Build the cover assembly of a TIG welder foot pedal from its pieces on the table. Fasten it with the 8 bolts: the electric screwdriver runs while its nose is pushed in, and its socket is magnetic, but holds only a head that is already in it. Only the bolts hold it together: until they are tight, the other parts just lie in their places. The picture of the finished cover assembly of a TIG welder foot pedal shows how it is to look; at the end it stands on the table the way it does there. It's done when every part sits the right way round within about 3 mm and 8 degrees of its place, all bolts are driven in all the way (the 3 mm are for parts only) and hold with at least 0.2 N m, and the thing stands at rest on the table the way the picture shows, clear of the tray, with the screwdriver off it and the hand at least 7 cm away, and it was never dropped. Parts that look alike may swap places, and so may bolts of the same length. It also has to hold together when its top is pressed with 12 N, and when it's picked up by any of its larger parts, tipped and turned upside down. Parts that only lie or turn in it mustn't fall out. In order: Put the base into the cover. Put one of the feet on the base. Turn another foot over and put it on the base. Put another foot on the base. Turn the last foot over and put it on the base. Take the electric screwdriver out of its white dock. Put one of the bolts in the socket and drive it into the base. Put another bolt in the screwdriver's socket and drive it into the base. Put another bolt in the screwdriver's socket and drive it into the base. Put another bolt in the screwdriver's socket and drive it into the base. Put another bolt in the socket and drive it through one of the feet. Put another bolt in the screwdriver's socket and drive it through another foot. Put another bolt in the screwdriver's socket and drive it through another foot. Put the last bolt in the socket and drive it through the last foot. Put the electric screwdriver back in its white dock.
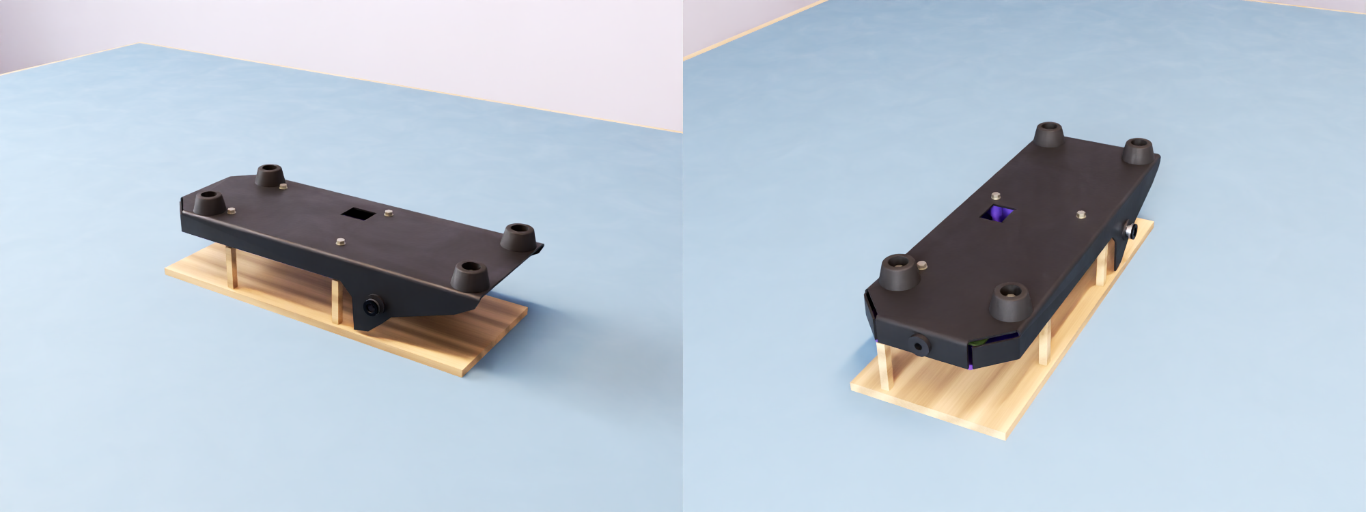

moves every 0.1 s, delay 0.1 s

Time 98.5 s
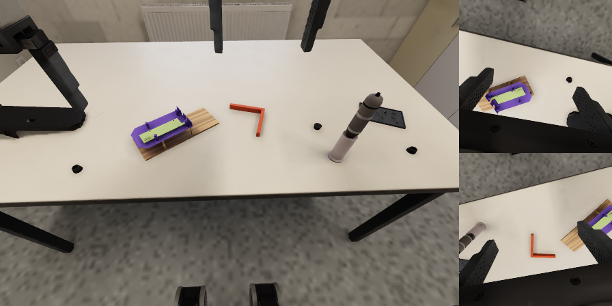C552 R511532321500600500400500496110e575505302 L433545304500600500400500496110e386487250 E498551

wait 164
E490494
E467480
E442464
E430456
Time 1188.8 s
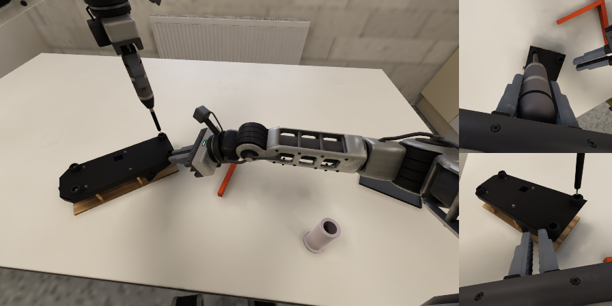C550 R464599327415548521524500597009e580567298 L450561351502600501551500414035e410524293 E494550

hold
hold
hold
hold
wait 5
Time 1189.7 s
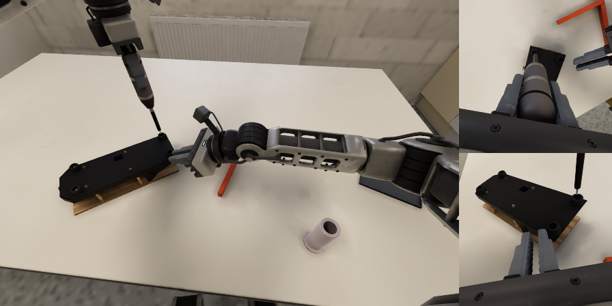C550 R464599327415548521524500597009e580567298 L450561351502600501551500414035e410524293 E494550

hold
hold
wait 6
L501502500
L502505501
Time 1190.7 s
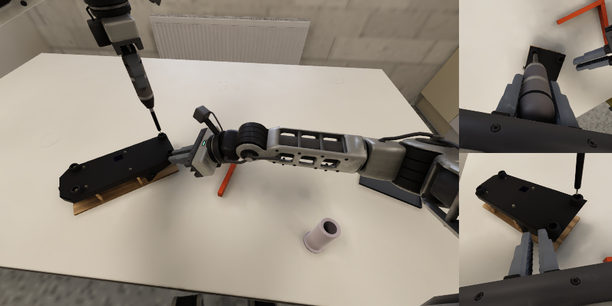C550 R464599327415548521524499597009e580567298 L450561351502600501551500414035e410524293 E494550

L501507501
L500507501
L500505500
L500502499
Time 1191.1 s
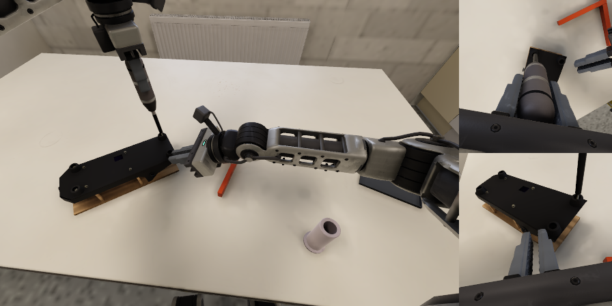C550 R464599327415548521524500597009e580567298 L450564352502600501551500414035e410525293 E494550

L500501499
L500502500
hold
L500501500
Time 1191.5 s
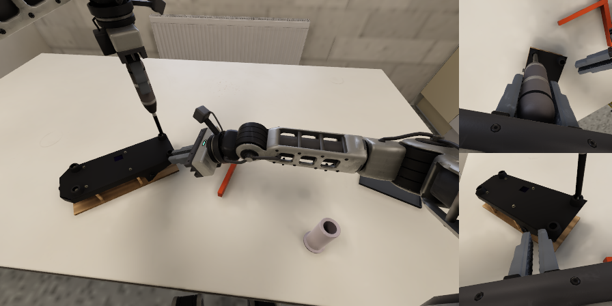C550 R464599328415548521524499597009e580567298 L450564352502600501551500414035e410526293 E494550

hold
hold
hold
hold
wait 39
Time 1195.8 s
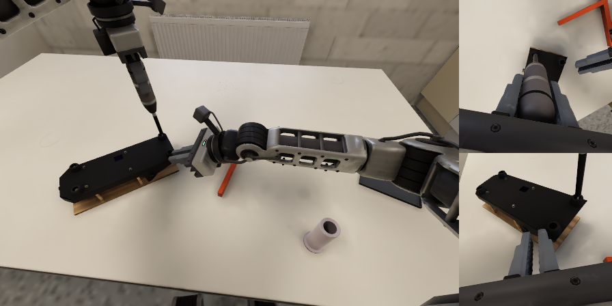C550 R464599328415548521524499597009e580567298 L450564351502600501551500414035e410526293 E494550

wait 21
L500500500
L500497500
hold
L499497501
L499498501
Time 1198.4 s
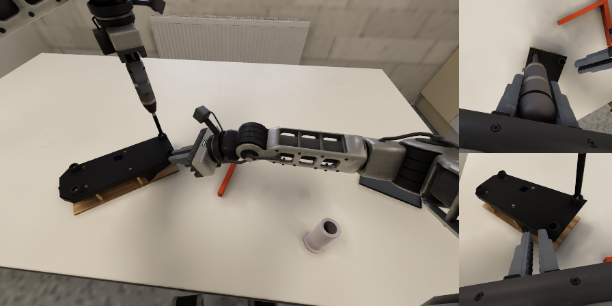C550 R464599327415548521524500597009e580567298 L450564351502600501551500414035e410525293 E494550

L499500501
L500502500
L500502500
hold
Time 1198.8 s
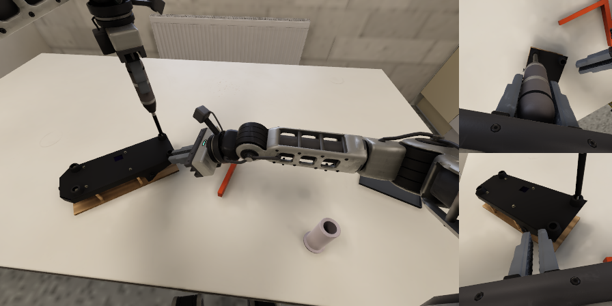C550 R464599328415548521524499597009e580567298 L450564352502600501551500414035e410526293 E494550

hold
hold
hold
hold
L500501500
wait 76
L500499500
L500497500
L500496500
L500497501
L500499501
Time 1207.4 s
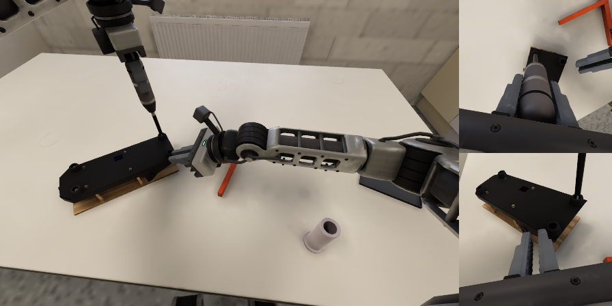C550 R464599327415548521524500597009e580567298 L450564352502600501551500414035e410525293 E494550

L500502501
L500502500
L500502500
hold
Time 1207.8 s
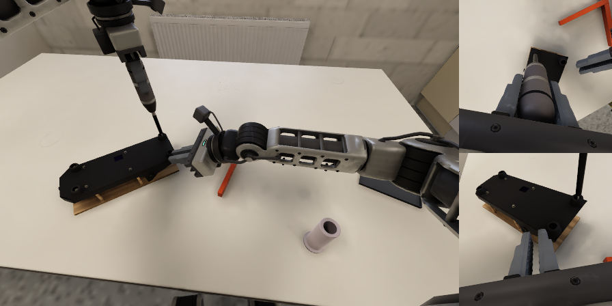C550 R464599328415548521524499597009e580567298 L450564352502600501551500414035e410525293 E494550

hold
hold
hold
L500501500
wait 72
L499502501
L498502502
hold
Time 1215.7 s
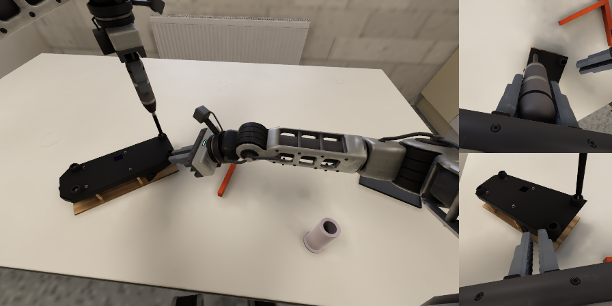C550 R464599328415548521524499597009e580567298 L449565352502600501551499414035e410526293 E494550

L499500501
hold
hold
L498500501
hold
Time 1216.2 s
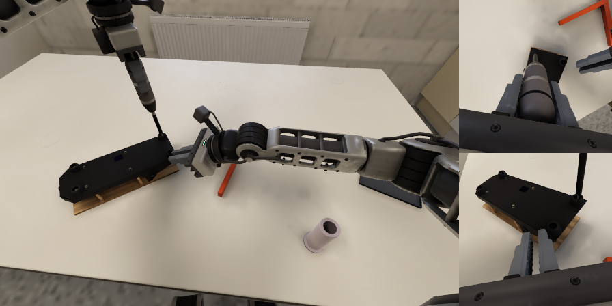C550 R464599328415548521524499597009e580567298 L449564352502600500551499414035e410525293 E494550

L499499502
hold
L502499500
hold
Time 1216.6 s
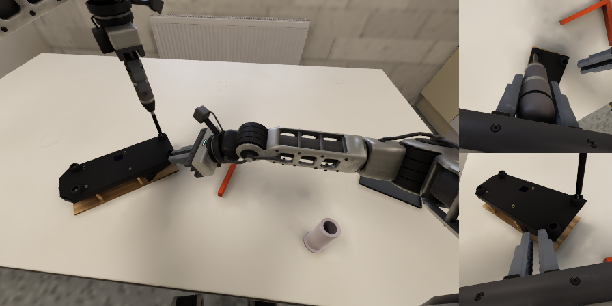C550 R464599327415548521524499597009e580567298 L449564353501600500551500414035e411525293 E494550

L501500499
L500500499
hold
L499500499
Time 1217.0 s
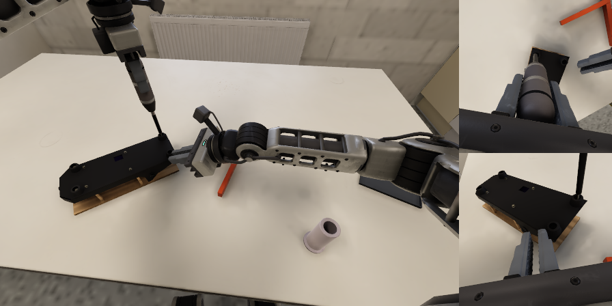C550 R464599327415548521524499597009e580567298 L449564352501600501551500414035e410525293 E494550

hold
L499500500
L500500500
L501500500
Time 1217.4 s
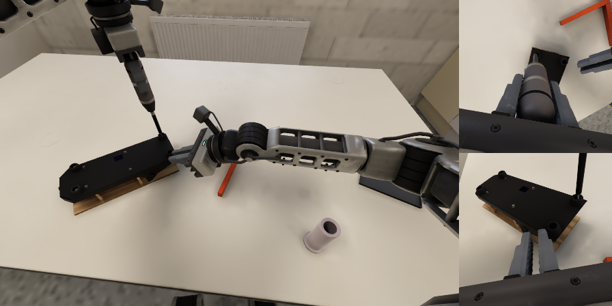C550 R464599327415548521524499597009e580567298 L449564352502600501551500414035e410525293 E494550

hold
hold
L500500500
hold
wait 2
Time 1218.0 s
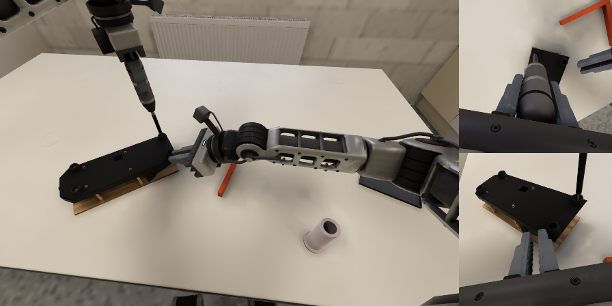C550 R464599327415548521524499597009e580567298 L449564352502600501551500414035e410525293 E494550

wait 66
L500497500
L500496500
L501497499
L502499497
L501501497
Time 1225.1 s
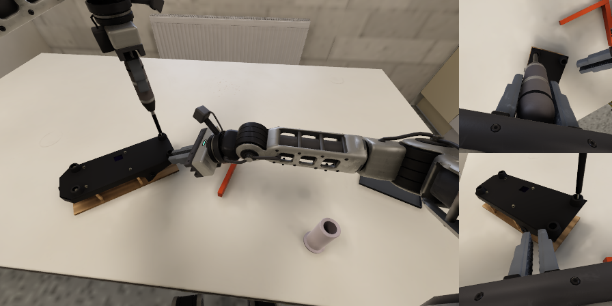C550 R464599327415548521524500597009e580567298 L450564352502600501551500414035e410525293 E494550

L500502499
L500502500
hold
L501501500
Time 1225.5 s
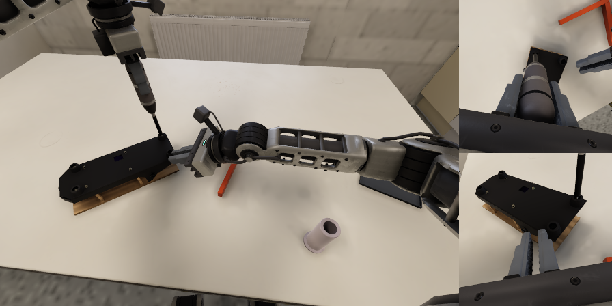C550 R464599327415548521524500597009e580567298 L450565352502600501551500414035e410526293 E494550

L501501500
L500502500
L500501500
L500501500
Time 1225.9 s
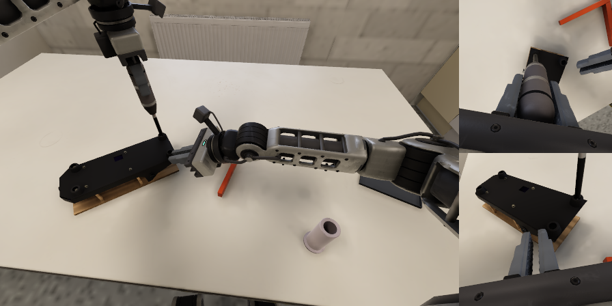C550 R464599327415548521524499597009e580567298 L450566352502600501551500414035e410526293 E494550

L500501500
hold
L500502500
hold
hold
hold
hold
hold
L500501500
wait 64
L499500501
hold
hold
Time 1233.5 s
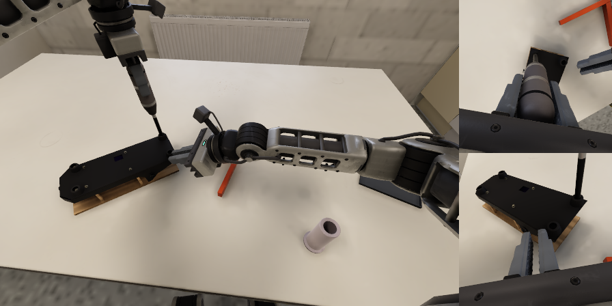C550 R464599327415548521524499597009e580567298 L449566352502600501551500414035e410526293 E494550

L500499500
L500499501
hold
L501499501
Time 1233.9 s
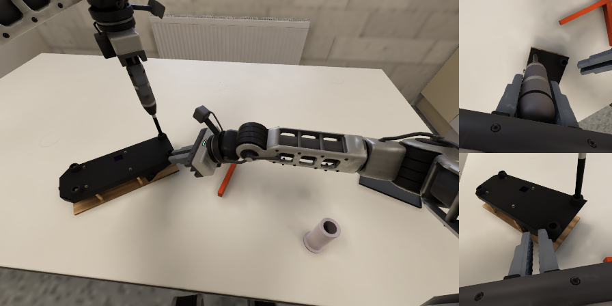C550 R464599327415548521524499597009e580567298 L449566352502600500551499414035e410526293 E494550

L501500500
L502500499
L501500499
L500500499
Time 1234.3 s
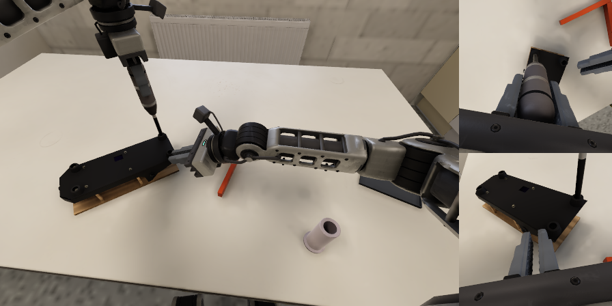C550 R464599327415548521524499597009e580567298 L450566352501600501551500414035e410526293 E494550

L499500499
L499500499
L499500500
hold
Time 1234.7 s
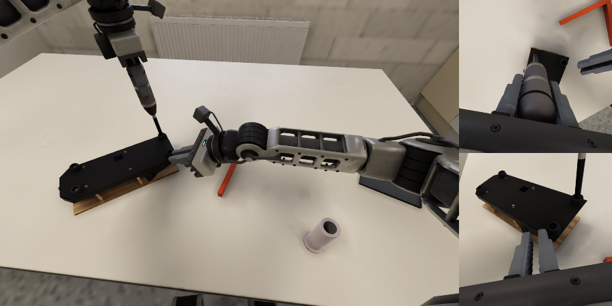C550 R464599327415548521524499597009e580567298 L449566352502600501551500414035e409527292 E494550

hold
L500500501
hold
L501500501
L501500500
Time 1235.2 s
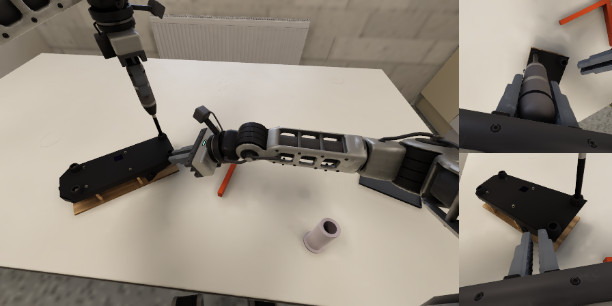C550 R464599327415548521524499597009e580567298 L449566352502600501551500414035e410526293 E494550

hold
L500500499
hold
hold
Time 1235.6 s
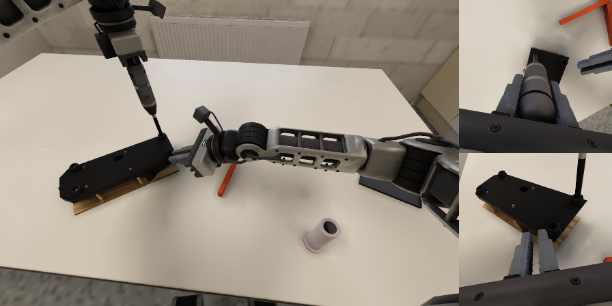C550 R464599327415548521524499597009e580567298 L450566352501600501551500414035e410526293 E494550

hold
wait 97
R502498502
R506493507
R507487513
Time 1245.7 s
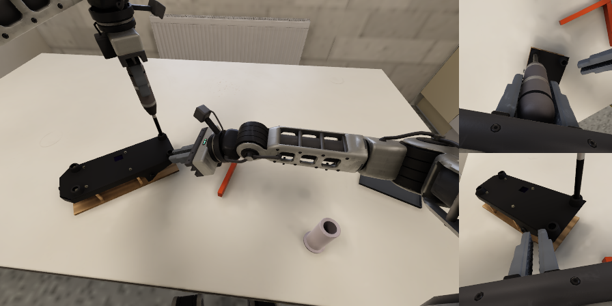C550 R465597329415548521524500597009e581566298 L450566352502600501551500414035e410526293 E494550

R503484518e500479510
R494486520
R479492518
R467501513
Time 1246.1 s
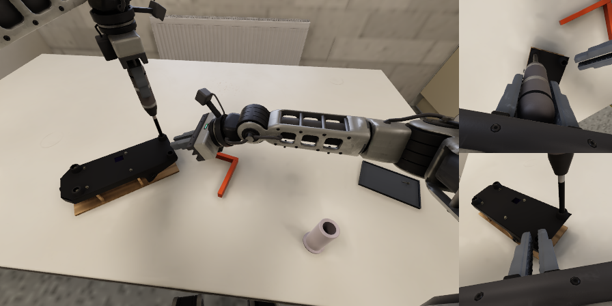C550 R462593336415548521524500597009e577560303 L450567352501600501551500414035e409527293 E494550

R461508508
R463514505
R471517502
R480516500
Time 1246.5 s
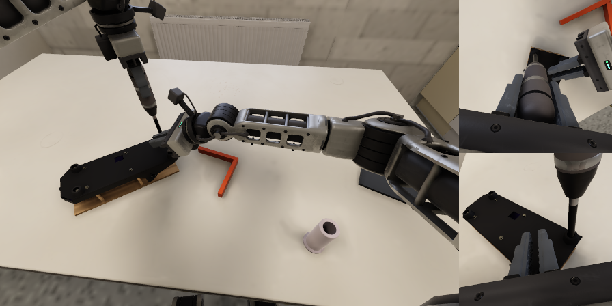C550 R447598339415548521523500597009e562563305 L450567352502600501551500414035e410527293 E494550

R490514500
R497512500
hold
R501503500
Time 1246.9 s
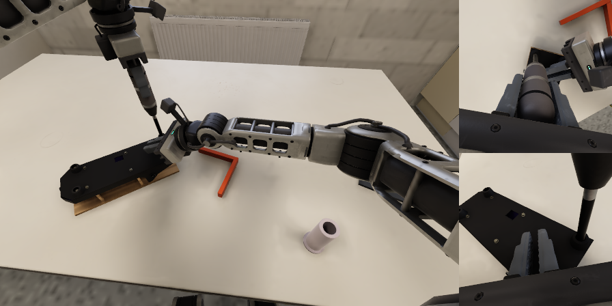C550 R444603339415548521524500597009e559566304 L450567352501600501551500414035e409527293 E494550

hold
hold
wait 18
R500502500 L500501500
R500505500 L500503500
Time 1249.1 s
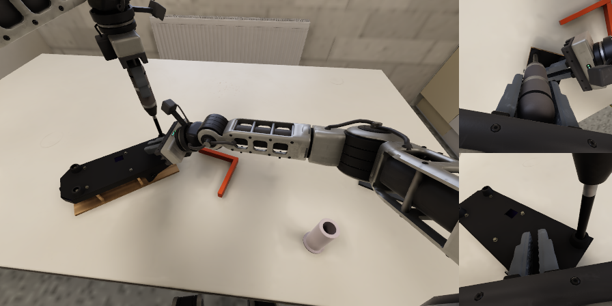C550 R445603339415548521524500597009e559566304 L450567352502600501551500414035e409527293 E494550

R500507500 L500504500
R500507500 L500505500
R500505500
hold
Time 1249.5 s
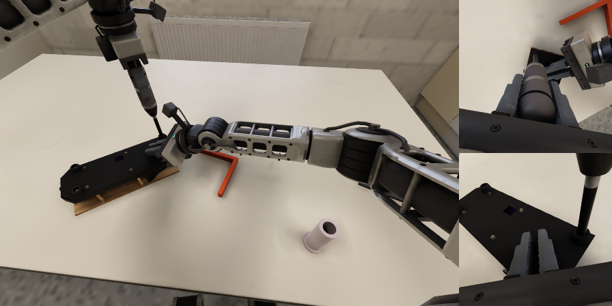C550 R444605339415548521524499597009e558567303 L450568352501600501551500414035e409527293 E494550

hold
hold
Re499505497
R501505501 L500504500
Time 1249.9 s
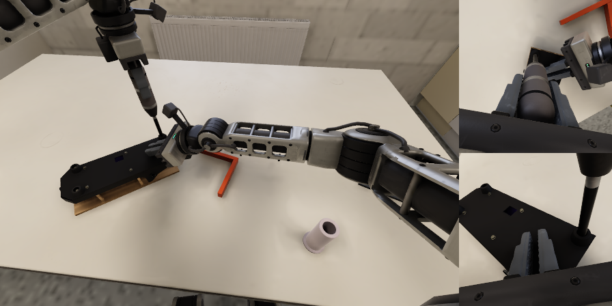C550 R444605339415548521524499597009e558567303 L450568352501600501551500414035e409527293 E494550

R501506500 L500505501
R501507500
R501508500 L500505501
R501509501 L500505500
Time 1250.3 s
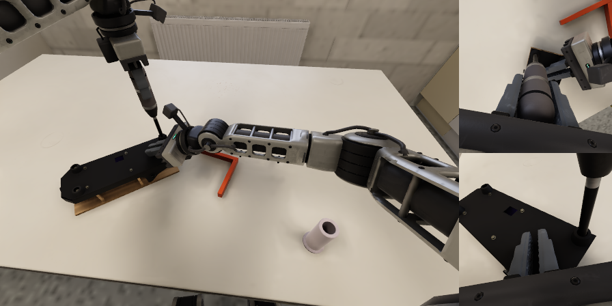C550 R444605339414547521524499597009e558568303 L449568352501600501551500414035e409527293 E494550

L500506500
hold
hold
R501510500
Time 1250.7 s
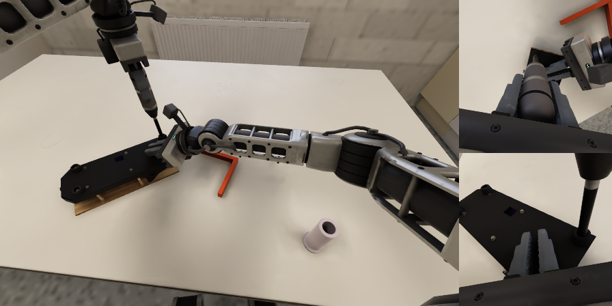C550 R444605339414546521524499597009e558568303 L449569352501600501551501414035e409528293 E494550

L500506501
hold
R502510500
hold
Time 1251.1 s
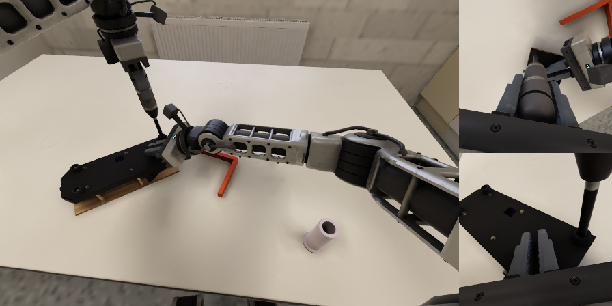C550 R444605339414546521524499597009e558568303 L449569352501600501551500414035e409528293 E494550

L499506501
hold
hold
L500506501
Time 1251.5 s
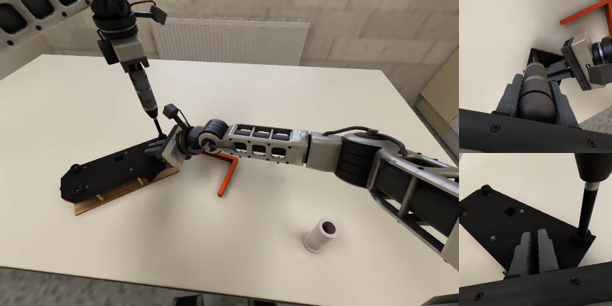C550 R444605339414546521524499597009e558568303 L449569352501600501551500414035e409528293 E494550

hold
hold
L500506500
hold
